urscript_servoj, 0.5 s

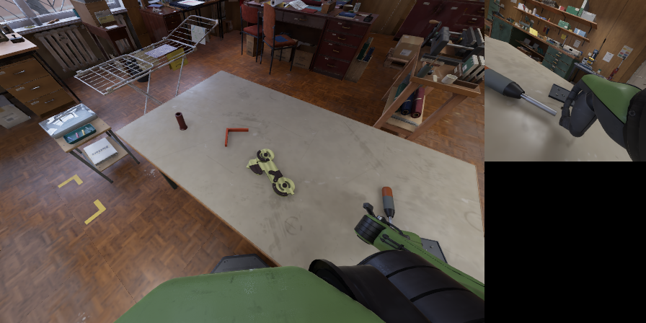R joints -41 58 109 -101 143, 186 -577 791, 0 -42 -91, -37 -84 39, 0, tips 18 41 106, 19 53 107, 7 45 64, -11 43 57. Torso joints 692. Base. Head -5 54. Camera 123 -7 1437, 59 -5 -81, -9 -100 0
servoj([-0.7086, 1.0176, 1.9068, -1.7554, 2.4897])
rq_move(255)
set_thumb([0.018, 0.041, 0.106])
set_index([0.019, 0.053, 0.107])
set_middle([0.007, 0.045, 0.064])
set_ring([-0.011, 0.043, 0.057])
set_torso([0.692])
set_base([0.000, 0.000, 0.0000])
set_head([-0.0862, 0.9407])

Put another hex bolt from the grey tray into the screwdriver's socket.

servoj([-0.7032, 0.9762, 1.8654, -1.6787, 2.5082])
set_thumb([0.018, 0.043, 0.104])
set_index([0.020, 0.051, 0.106])
set_ring([-0.010, 0.042, 0.056])
set_base([0.000, 0.000, 0.0001])
